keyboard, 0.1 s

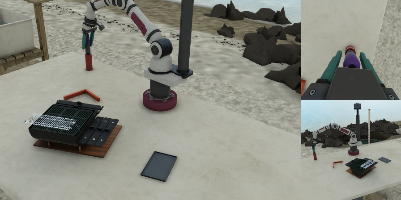R -360 688 1887, -21 97 14, 56 1 83, 50. Camera 839, 1 49 87, 100 -1 0

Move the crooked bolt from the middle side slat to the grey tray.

> r16
